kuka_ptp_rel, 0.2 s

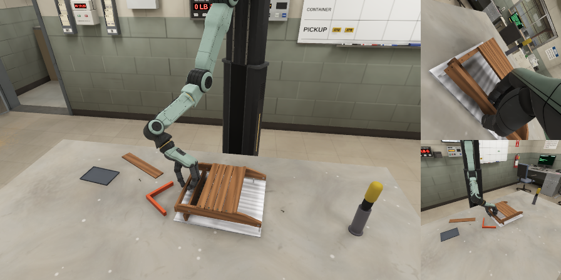R joints -7 26 52 46 -82 -125, 595 216 51, 23 22 -95, -47 88 9, 17, tips 19 38 148, 27 74 150, 5 74 150, -16 75 145. Torso joints 764. Base. Camera 1147 823 768, -64 -56 -53, -65 76 -1

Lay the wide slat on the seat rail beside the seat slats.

PTP_REL {A1 0.00, A2 -0.27, A3 1.13, A4 -0.07, A5 -0.60, A6 0.62}
GRIP(17.1)
